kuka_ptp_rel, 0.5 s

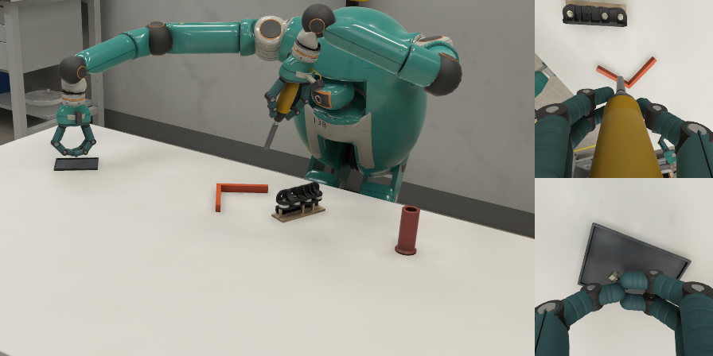R joints 72 84 -52 58 94 -79 -156, 537 -594 29, 5 -1 -100, -85 52 -5, 0, tips 0 -8 129, 12 5 130, -12 3 130. L joints 114 46 -54 88 -76 93 43, 512 -7 253, -5 -34 -94, 89 -45 12, 22, tips 0 20 145, 12 -18 147, -12 -20 147. Torso joints 387. Base. Camera 2035 654 772, -84 -38 -38, -43 90 5

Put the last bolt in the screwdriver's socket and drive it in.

R: PTP_REL {A1 -16.25, A2 16.62, A3 5.15, A4 37.36, A5 0.29, A6 30.70, A7 3.43}
R: SET_thumb({thumb_x 0.0, thumb_y 1.2, thumb_z 0.2})
L: PTP_REL {A1 0.00, A2 -0.02, A3 -0.01, A4 -0.07, A5 -0.01, A6 0.00, A7 -0.05}
L: GRIP(6.6)
